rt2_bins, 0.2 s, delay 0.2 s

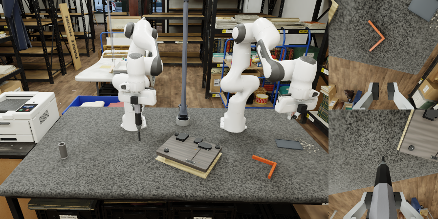R 429 -267 321, 4 -1 -100, 26 97 0, 33. L 517 503 331, 0 -1 -100, -26 97 0, 13. Camera 1585 -92 879, -90 -3 -44, -3 100 0

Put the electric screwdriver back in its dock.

0 128 94 128 127 128 110 184 128 128 128 128 128 128 212
